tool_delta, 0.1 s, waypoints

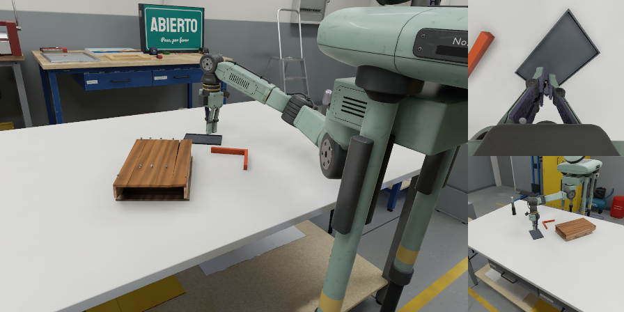R -70 411 1193, 0 100 0, -67 0 74, 6. Base. Camera 460, 2 40 92, 100 -5 0

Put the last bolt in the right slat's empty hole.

R565466476501500464494 B500500500
